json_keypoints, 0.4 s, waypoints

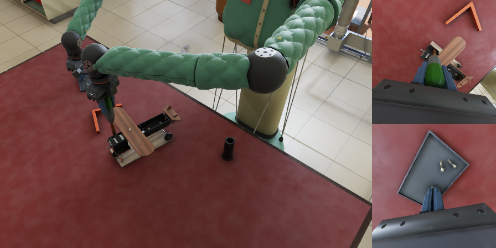R 643 -617 16, 0 0 -100, 95 32 0, 3. L 821 -150 248, 1 1 -100, -98 -20 -1, 33. Camera 1254 583 1057, -51 -44 -74, -65 76 0
{"right": {"points": [643.6, -617.2, 136.4, 632.5, -621.1, 16.5, 654.0, -613.9, 16.4]}, "left": {"points": [820.4, -150.8, 368.4, 794.9, -155.3, 248.2, 847.2, -144.3, 248.6]}}

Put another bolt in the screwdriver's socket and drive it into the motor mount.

{"right": {"points": [647.3, -612.9, 157.0, 637.0, -612.5, 37.0, 656.0, -606.2, 37.1]}, "left": {"points": [820.9, -150.8, 363.1, 801.9, -153.8, 242.9, 841.1, -145.6, 243.2]}}
